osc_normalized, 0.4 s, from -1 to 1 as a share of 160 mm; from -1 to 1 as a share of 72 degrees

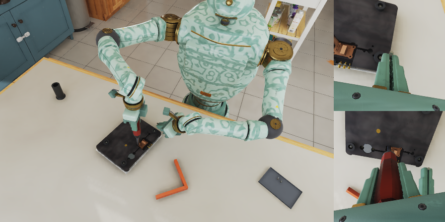R 571 -185 941, 0 0 -100, -98 -18 0, 30. L 474 -124 841, -16 -70 -69, -97 23 -1, 3. Base. Camera 1017 98 1671, -59 -21 -78, -39 92 4

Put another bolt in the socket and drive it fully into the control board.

[0.000, 0.000, 0.000, 0.000, 0.000, 0.000, 0.64, -0.046, -0.346, -0.176, -0.028, 0.019, 0.015, 0.89, 0.000, 0.000, 0.000]
